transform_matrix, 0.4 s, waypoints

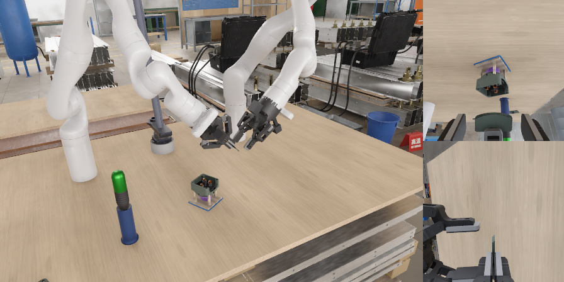R 424 90 189, 1 69 -73, -3 -73 -69, 2. L 424 146 182, 1 -70 -71, 100 1 0, 60. Camera 1184 -330 605, -82 39 -43, 45 89 -3
right matrix: 0.999 -0.034 0.008 0.424 -0.030 -0.727 0.686 0.090 -0.018 -0.686 -0.727 0.189; gripper: 0.002
left matrix: -0.005 1.000 0.007 0.424 0.710 0.009 -0.704 0.146 -0.704 0.002 -0.710 0.182; gripper: 0.060

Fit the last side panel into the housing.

right matrix: 0.970 -0.241 0.007 0.430 -0.202 -0.797 0.568 0.068 -0.132 -0.553 -0.823 0.191; gripper: 0.000
left matrix: -0.007 1.000 0.005 0.425 0.715 0.008 -0.700 0.151 -0.700 -0.001 -0.715 0.187
